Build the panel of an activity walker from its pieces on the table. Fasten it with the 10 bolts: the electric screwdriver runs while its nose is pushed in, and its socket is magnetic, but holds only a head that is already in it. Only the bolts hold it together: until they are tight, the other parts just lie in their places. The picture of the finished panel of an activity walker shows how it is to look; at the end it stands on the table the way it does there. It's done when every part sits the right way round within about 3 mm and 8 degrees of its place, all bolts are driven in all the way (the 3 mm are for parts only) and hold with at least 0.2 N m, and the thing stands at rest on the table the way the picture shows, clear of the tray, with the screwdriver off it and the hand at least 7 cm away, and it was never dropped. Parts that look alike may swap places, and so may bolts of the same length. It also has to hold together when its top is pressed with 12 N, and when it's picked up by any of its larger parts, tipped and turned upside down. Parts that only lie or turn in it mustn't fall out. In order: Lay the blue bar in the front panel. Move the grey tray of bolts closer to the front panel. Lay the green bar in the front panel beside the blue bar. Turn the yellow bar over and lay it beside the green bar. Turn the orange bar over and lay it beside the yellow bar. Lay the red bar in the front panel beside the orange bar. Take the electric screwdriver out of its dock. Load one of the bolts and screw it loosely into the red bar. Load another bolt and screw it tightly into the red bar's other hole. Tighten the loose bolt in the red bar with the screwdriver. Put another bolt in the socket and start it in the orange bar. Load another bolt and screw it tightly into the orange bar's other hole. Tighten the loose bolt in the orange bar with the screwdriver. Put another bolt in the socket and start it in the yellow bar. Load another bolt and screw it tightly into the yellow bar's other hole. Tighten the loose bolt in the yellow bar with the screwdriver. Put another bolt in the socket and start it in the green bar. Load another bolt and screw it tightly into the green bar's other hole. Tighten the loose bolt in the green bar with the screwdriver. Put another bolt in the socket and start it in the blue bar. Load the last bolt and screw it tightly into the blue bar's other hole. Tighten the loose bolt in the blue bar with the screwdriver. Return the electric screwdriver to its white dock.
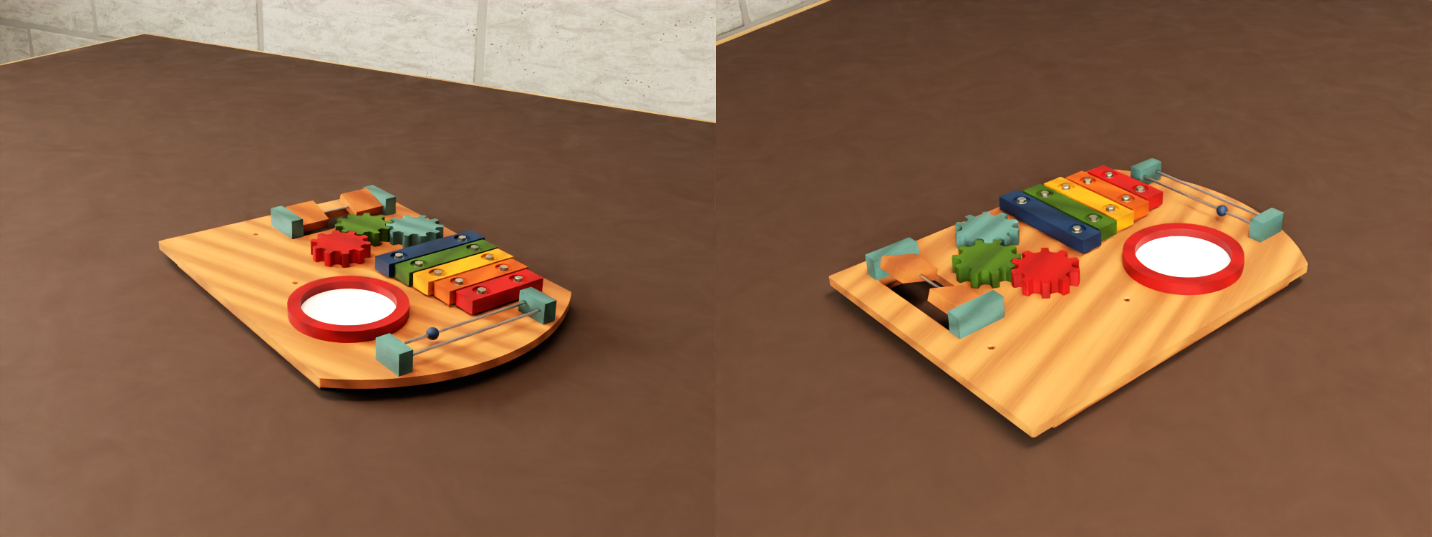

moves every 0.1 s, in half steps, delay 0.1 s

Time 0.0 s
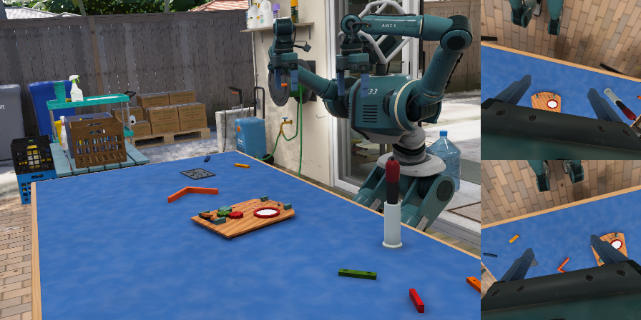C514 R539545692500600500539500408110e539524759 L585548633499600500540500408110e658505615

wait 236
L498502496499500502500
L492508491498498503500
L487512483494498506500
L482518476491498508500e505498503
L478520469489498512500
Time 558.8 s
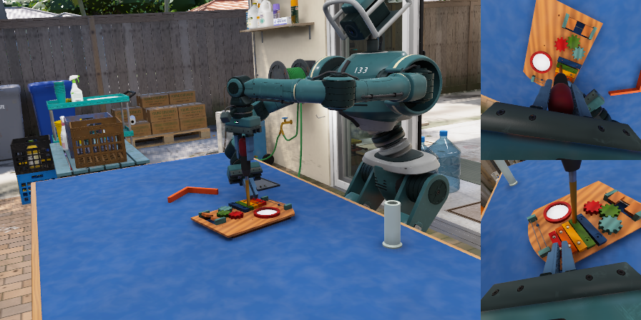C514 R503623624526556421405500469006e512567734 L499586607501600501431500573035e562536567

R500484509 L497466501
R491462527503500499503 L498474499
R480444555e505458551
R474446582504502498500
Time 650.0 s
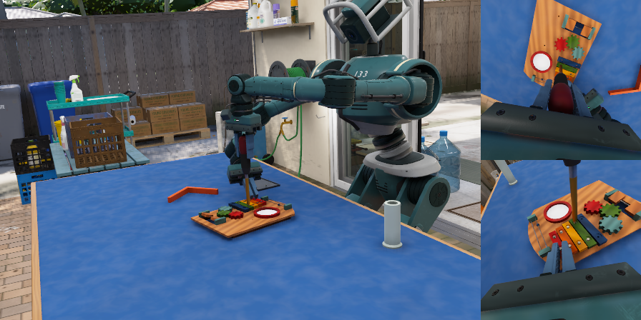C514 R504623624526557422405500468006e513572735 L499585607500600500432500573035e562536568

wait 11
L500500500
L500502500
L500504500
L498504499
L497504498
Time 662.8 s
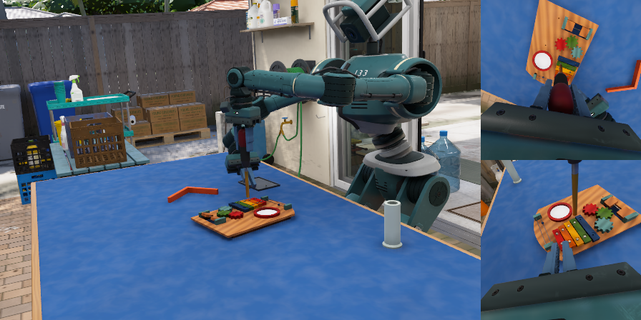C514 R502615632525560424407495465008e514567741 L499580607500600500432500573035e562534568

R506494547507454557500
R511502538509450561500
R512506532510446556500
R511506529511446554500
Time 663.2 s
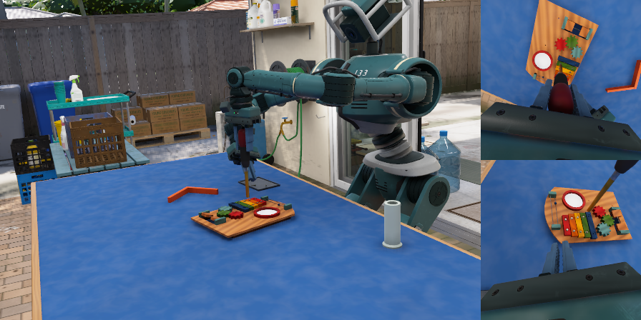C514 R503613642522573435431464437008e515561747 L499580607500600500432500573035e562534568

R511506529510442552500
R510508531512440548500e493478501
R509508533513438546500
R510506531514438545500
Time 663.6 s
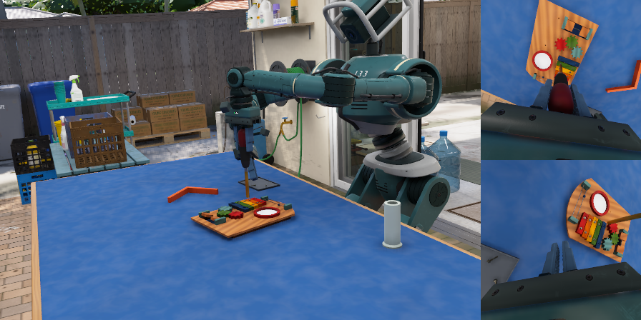C514 R505615648517585449479453414008e514557748 L499580607500600500432500573035e562535568

R512504532514436540500
R513506530516434537505
R510506531518432533500
R511506529517432530500
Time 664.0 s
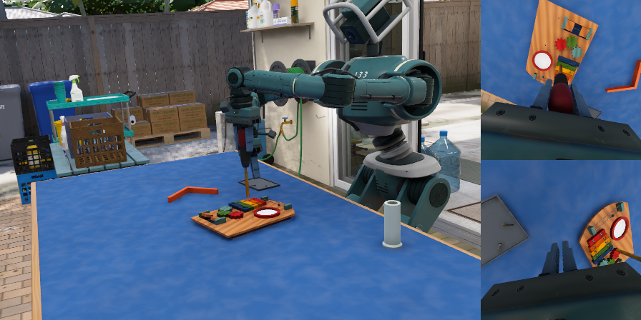C514 R507616655511593465533463413013e513554747 L499580607500600500432500573035e562535568

R512506532518430529497e493482489
R512506532520428525500
R511506534520430521500
R514508536521428519500
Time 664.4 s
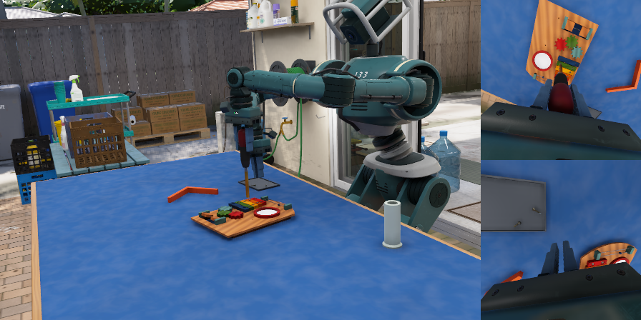C514 R509617661506598483578485439010e511551745 L499580607500600500432500573035e562535568

R517514539522432515500
R516524544521438512500
R516530541515458506500
R515534534
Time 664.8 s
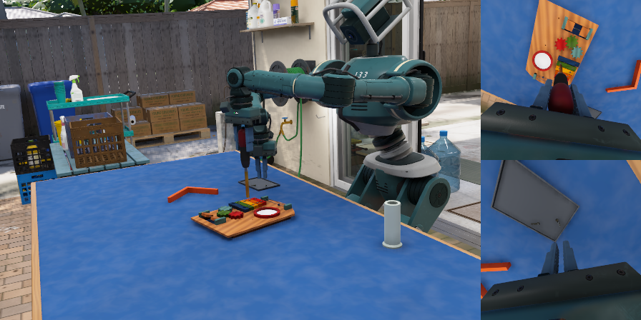C514 R512621669500600498598500480010e511550744 L499580607500600500432500573035e562535568

R512528523
R507512508500500500500
hold
hold
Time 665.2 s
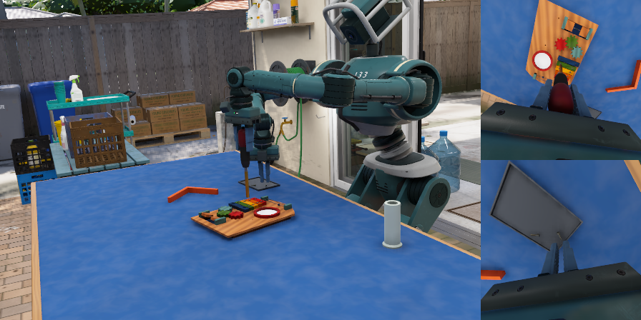C514 R514625673500600500599500484010e512552746 L499580607500600500432500573035e562535568

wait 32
R499500502500500500504
R500502504
R501504507500502500500
R503504511500504500497
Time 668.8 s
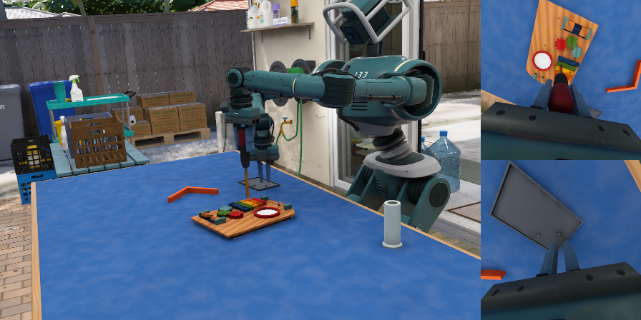C514 R514625673500600500599500483014e512552746 L499580607500600500432500573035e562535568

R503504511
R504504509500504500500
R504506509
R501506510500504500500
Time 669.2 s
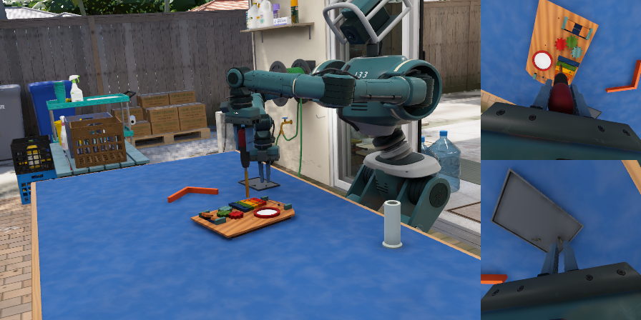C514 R515626676500600500598500481011e513552748 L499580607500600500432500573035e562535568

R500504512
R501504510500502500500e504494509
R501504510500504500505
R501506507
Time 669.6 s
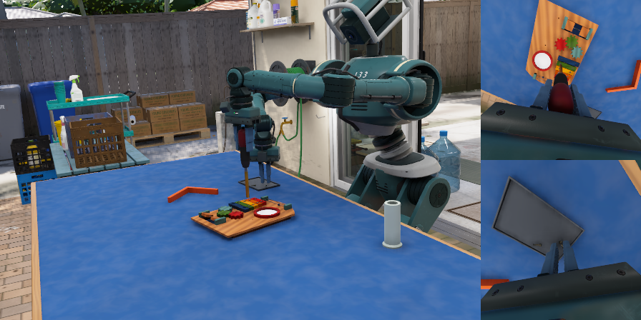C514 R515627678500600500598500479011e514552750 L499580607500600500432500573035e562535568

R502508508
R502508505500502500497
R501508503
R500510500
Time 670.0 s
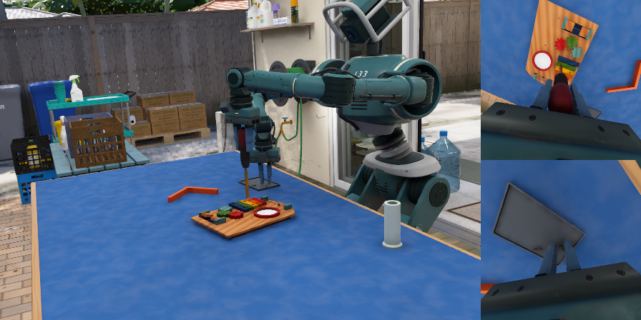C514 R515628679500600500597500477016e515552751 L499580607500600500432500573035e562535568

R500510500
R500508500
R500506500
R500504500
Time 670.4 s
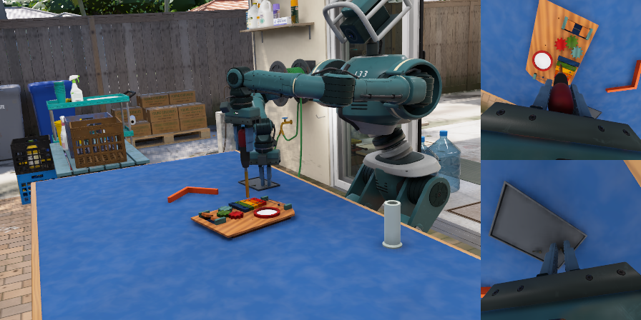C514 R515630679500600500597500477013e515553751 L499580607500600500432500573035e562535568

R500504500
R500506500
R500500500
hold
hold
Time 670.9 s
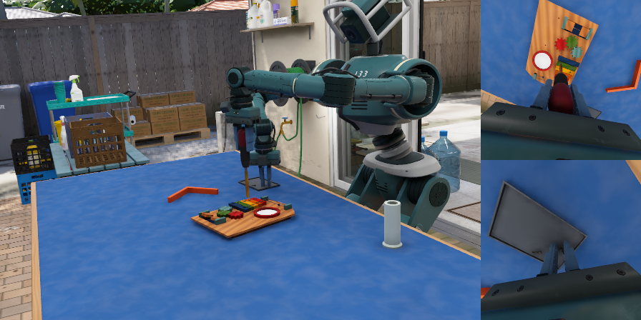C514 R515631679500600500597500477013e515553751 L499580607500600500432500573035e562535568

hold
hold
hold
R500500500500500500487
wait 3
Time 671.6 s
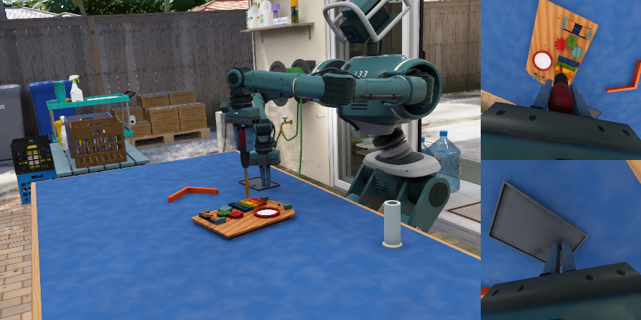C514 R515631679500600500597500477006e515553751 L499580607500600500432500573035e562535568

hold
R495500504
R493500508
R492498509
R493498508500500500515
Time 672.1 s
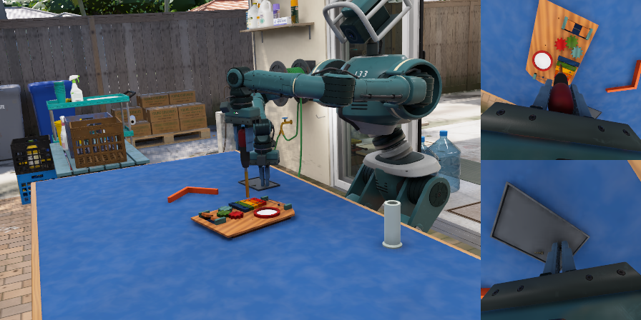C514 R514631680500600500597500477006e515553752 L499580607500600500432500573035e562535568

R495500504500500500504
R498500499
R498500492
R495500484
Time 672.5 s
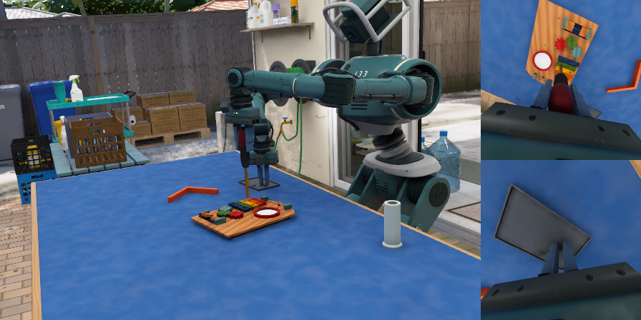C514 R513631681500600500597500477010e515553752 L499580607500600500432500573035e562535568

R495500481
R497500485
R497500489
R498502495500500500490
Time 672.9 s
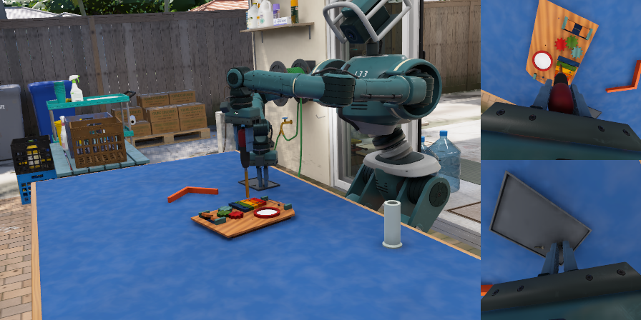C514 R513631677500600500597500477010e514553749 L499580607500600500432500573035e562535568

R499502497
hold
hold
hold
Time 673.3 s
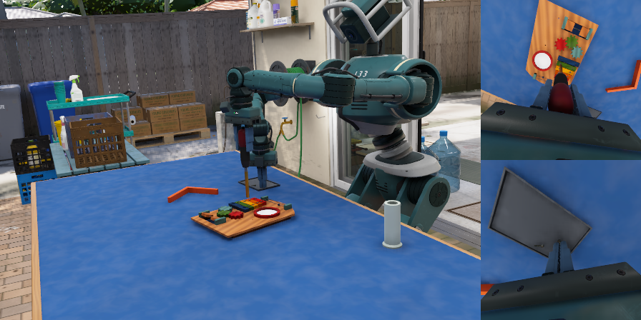C514 R512631677500600500597500476001e513553748 L499580607500600500432500573035e562535568

hold
hold
hold
hold
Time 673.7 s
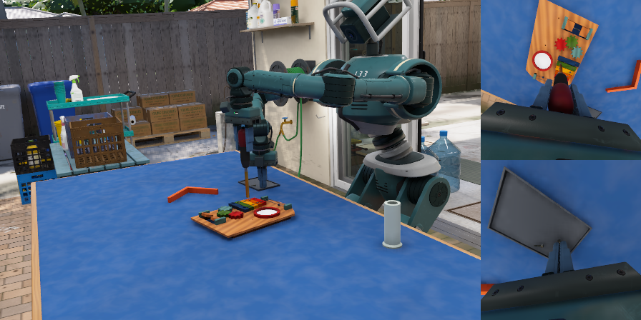C514 R512631677500600500597500477001e513553748 L499580607500600500432500573035e562535568

hold
hold
hold
hold
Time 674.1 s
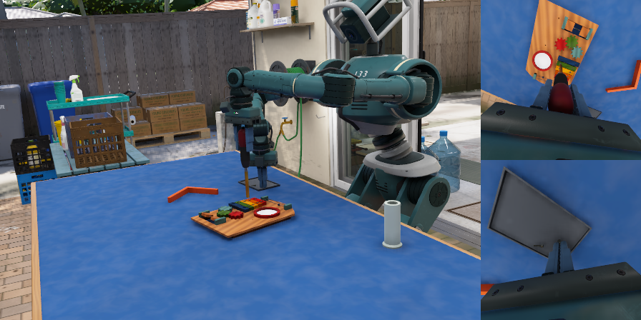C514 R512631677500600500597500477002e513553748 L499580607500600500432500573035e562535568

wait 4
R500498500498504499500 L500498500500502500500
R501490498492520498500 L501496503503508502500
R500478496487538495500 L500494504505514503500
R499468490483554490500 L503494506510522503500
R494464483478566485500 L502494508511528504500
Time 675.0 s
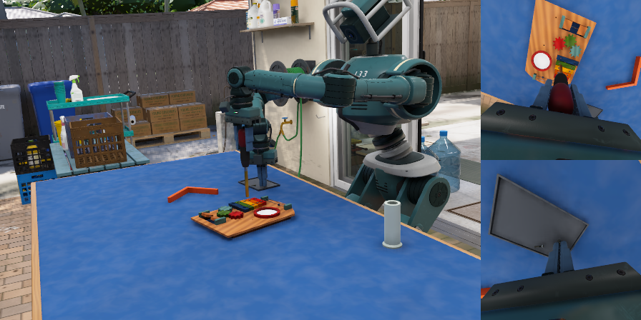C514 R512629676501600495593497464002e515553751 L499580608499600502435498576035e562535568

R490466473477572480500 L502492508512532507500
R485468466478572478500 L501490510512532507500
R481472464480572475500 L502492508512534507500
R478476462480570470500e504498505 L502494508513534510500
